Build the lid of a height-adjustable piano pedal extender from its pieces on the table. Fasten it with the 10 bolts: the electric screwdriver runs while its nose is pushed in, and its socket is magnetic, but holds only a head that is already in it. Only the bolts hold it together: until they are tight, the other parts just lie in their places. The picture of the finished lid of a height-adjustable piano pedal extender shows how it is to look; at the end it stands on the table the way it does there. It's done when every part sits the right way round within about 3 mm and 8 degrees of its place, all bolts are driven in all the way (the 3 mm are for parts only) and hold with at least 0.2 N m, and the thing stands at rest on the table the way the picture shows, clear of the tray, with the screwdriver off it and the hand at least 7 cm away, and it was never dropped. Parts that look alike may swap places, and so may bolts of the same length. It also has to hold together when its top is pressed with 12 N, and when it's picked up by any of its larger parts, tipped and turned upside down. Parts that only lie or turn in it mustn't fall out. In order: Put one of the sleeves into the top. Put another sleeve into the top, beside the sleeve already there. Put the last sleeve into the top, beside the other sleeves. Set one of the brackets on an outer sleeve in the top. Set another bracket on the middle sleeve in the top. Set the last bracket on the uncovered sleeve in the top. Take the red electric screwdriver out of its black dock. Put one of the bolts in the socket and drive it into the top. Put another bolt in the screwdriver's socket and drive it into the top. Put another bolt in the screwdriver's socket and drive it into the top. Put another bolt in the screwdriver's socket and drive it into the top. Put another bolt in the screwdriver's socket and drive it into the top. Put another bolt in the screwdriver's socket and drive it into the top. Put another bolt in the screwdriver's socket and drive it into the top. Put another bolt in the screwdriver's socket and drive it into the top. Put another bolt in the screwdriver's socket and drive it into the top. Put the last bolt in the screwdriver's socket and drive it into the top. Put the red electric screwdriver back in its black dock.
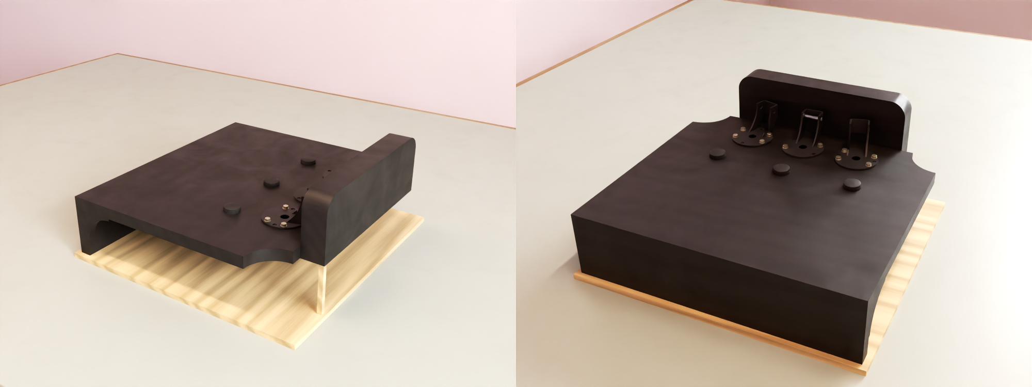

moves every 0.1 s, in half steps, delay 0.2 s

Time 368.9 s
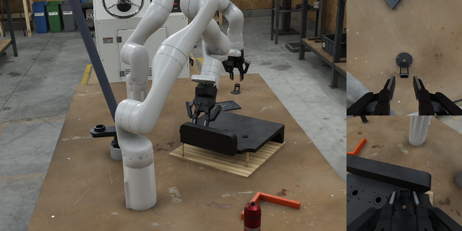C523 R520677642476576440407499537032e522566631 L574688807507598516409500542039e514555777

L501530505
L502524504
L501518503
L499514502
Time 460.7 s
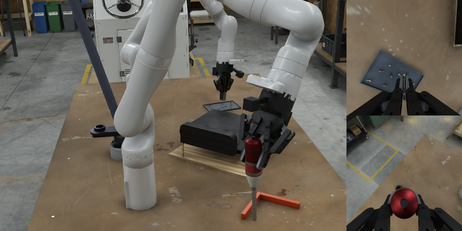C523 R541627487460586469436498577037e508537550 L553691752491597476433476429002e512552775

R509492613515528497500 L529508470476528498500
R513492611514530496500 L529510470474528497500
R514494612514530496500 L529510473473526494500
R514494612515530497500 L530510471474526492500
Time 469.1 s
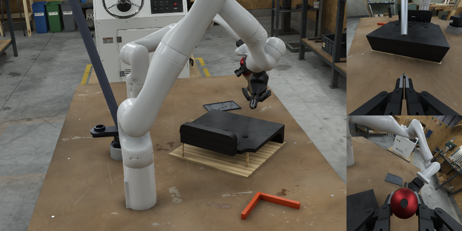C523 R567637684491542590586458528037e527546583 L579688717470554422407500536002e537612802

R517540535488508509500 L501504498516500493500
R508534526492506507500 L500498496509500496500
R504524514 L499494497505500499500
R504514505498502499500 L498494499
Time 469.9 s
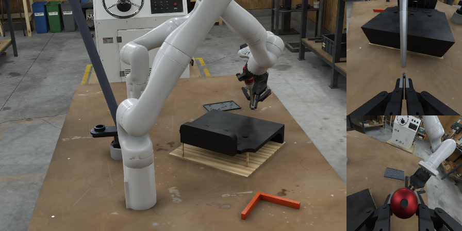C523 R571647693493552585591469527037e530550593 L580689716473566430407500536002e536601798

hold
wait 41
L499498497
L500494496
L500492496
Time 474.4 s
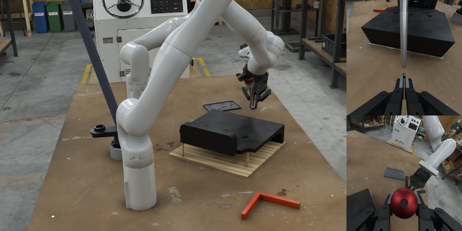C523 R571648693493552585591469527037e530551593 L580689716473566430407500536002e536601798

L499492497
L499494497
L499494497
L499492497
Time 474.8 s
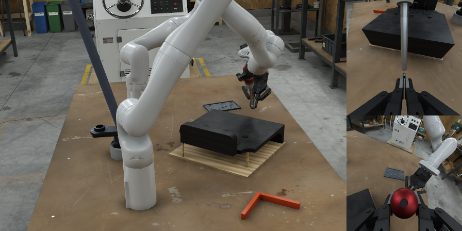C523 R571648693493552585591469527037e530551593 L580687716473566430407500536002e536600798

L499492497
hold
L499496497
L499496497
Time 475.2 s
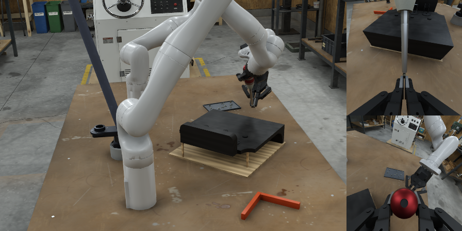C523 R571648693493552585591469527037e530551593 L580686715473566430407500536002e536599797

L499496497
L498498499
L498496499
L500496500
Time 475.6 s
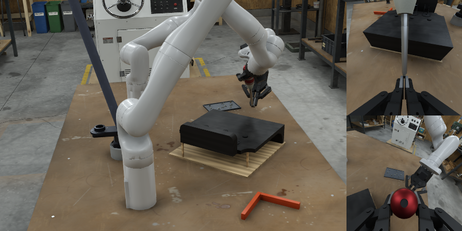C523 R571648693493552585591469527037e530551593 L579685715473566430407500536002e536598797

L500496500498498499500
L498498499498496499500
L495500497499494497500
L498502496498492496500
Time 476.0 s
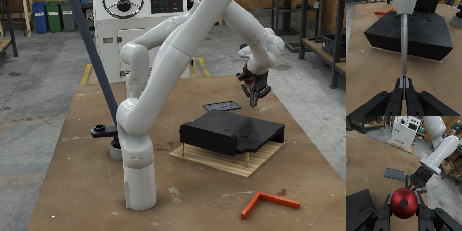C523 R571647693493552585591469527037e530551593 L579685715474566430406500535002e535598797

L501500498
L504500500501504503500
L503498499503514506500
L503498499502516508500
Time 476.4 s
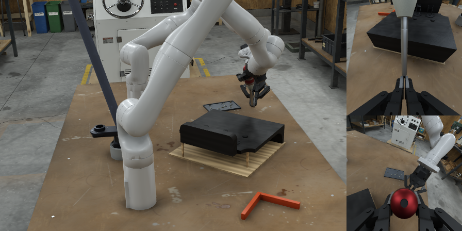C523 R571648693493552585591469526037e530551593 L579685714477566428405502532002e533597800

L502500501503512506500
L500500500502504501500
L498500499499496497500
L497498501498492496500
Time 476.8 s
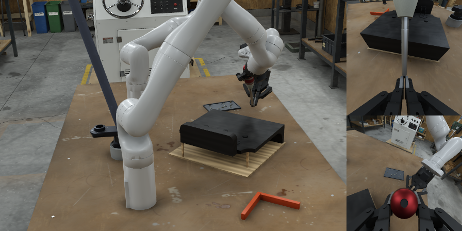C523 R571648693493552585591469526037e530550593 L580685714468566432409497541002e538599794

L498498499499492497500
hold
hold
L500498500498500499500
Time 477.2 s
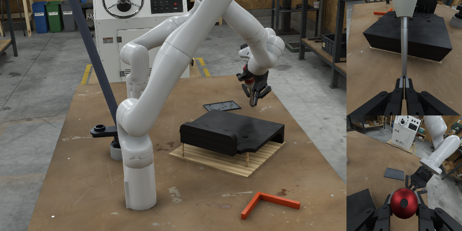C523 R571648693493552585591469527037e530551593 L579685714473566430407499536002e536598797

hold
hold
hold
hold
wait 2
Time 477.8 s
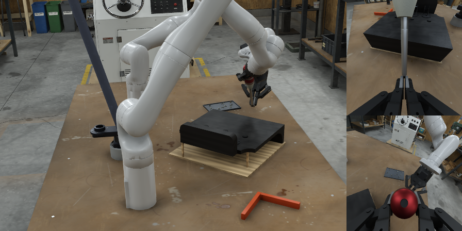C523 R571647693493552585591469527037e530550593 L579685714473566430407500536002e535598797

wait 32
L500500500500500500504
hold
hold
hold
R500494500 L501504503
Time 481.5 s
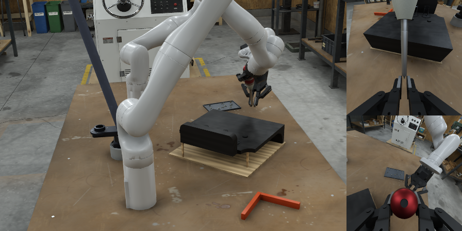C523 R571648693493552585591469527037e530551593 L579684714473566430407500536010e535597797

R500490496 L502508504502500501500
R499484490498500499500 L501514507503498502500
R497470477495498501500 L496522516511498501500
R490458465492496502500 L489530528519496504500
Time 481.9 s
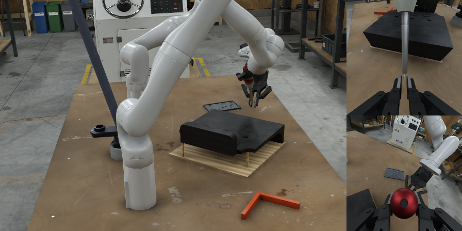C523 R571647692493552585591469527037e530550593 L579685715473566430407499536010e536598797

R485448445489494503500 L482526540526492503500
R481444429486492504500 L474520550532490504500
R483448417484492504500 L464508555535490504500
R480456410483490506500 L458500554536488505500
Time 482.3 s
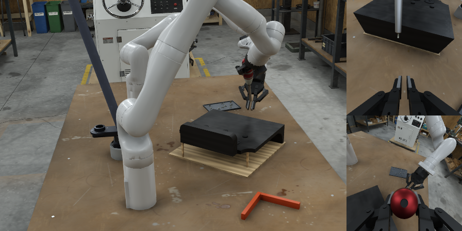C523 R568638683489558581591473531037e523545590 L576691721474575440405492531010e535593795

R477462406483490506500 L453496554537488503500
R477464404481492505500 L452492551536488502500
R471472401481490505500 L452490548537488500500
R474478396481490505500 L453486549535486499500
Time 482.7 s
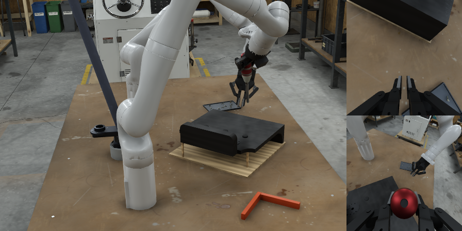C523 R563629664482567572590481540037e513539583 L567691733476588459403483519010e528577790

R478486398483492506500 L454486545535486499500
R479494403483492506500 L455488546536486497500
R480514410483490506500 L454488540534486496500
R482530418484490504500 L455486546535486495500
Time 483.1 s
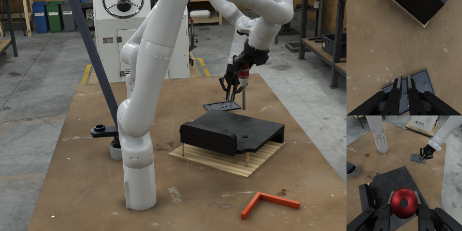C523 R558625643476575561588490547037e506535578 L557689743480596481402480504010e520561779

R485542438486494504500e509504505 L454488545535486495500
R488548461489496503500 L454490545534486492500
R491544483494496503500 L454498545534484492500
R498534492496498502500 L457506542533486491500
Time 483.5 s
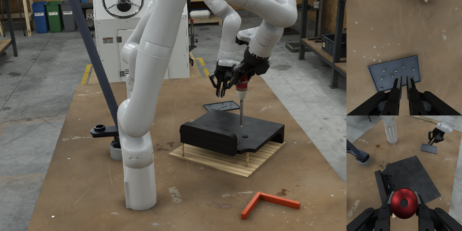C523 R554631627471581552586498552037e506535577 L547687753484599504402485488010e513549766

R499522497 L462520534531488490500e511488421
R498514499 L473528524526490492500e527498416
R497508501 L484534512519494495500
R497504501 L492532507512496495500
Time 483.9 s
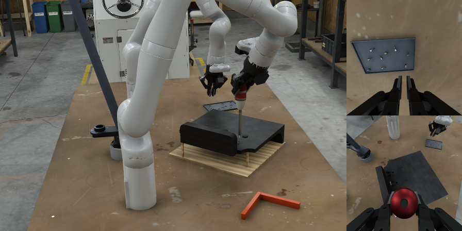C523 R553638626469581549585500553037e509536578 L539689761489596524403495476010e510543752

L497528501
L500518500503500499500
L499510497
L498504499
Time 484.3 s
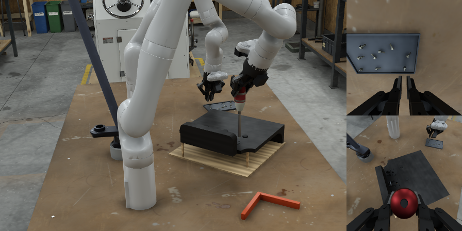C523 R553639626469581549585500553037e509536578 L537696763491595531404500473010e517546742

hold
hold
hold
hold
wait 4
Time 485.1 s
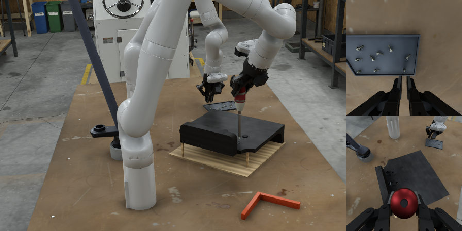C523 R553639626469581549585500553037e509536578 L537696763491595531404500473010e518547741

hold
hold
hold
hold
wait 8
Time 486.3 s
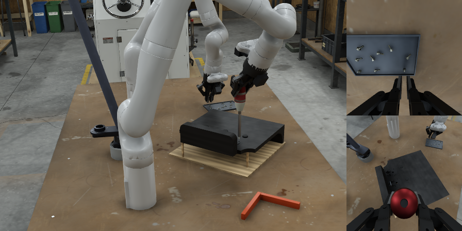C523 R553639626469581549585500553037e509536578 L537696763491595531404500473010e518547741

hold
hold
hold
hold
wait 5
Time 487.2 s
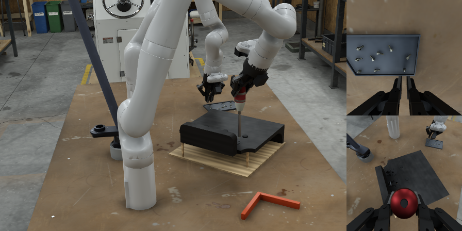C523 R553639626469581549585500553037e509536578 L537696763491595531404500473010e518547741

hold
hold
hold
hold
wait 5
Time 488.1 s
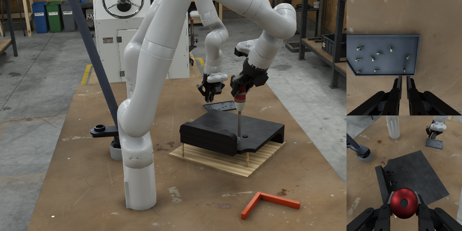C523 R553639626469581549585500553037e509536578 L537696763491595531404500473010e518547741

hold
hold
hold
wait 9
R498502499
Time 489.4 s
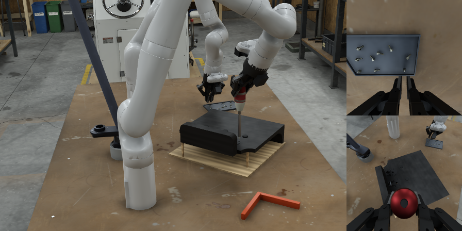C523 R553639626469581549585500553037e509536578 L537696763491595531404500473010e518547741

R498504499
R500504500
R500504500
R500504500
R500504500
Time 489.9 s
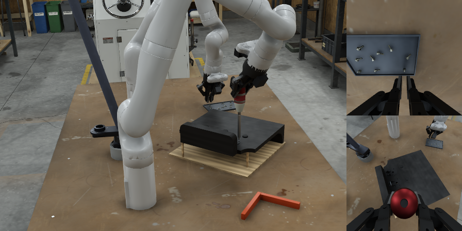C523 R553640626469581549585500553037e509536578 L537696763491595531404500473010e518547741

R501504498
R500504500
R500504500
hold
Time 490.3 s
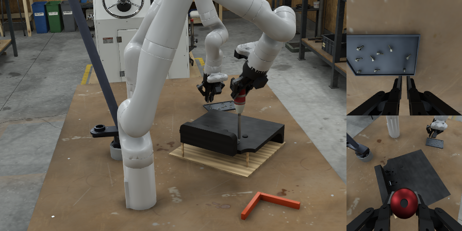C523 R553641626469581549585500553037e510537578 L537696763491595531404500473010e518547741

R498502499
R498502499
R500502500
R500500500
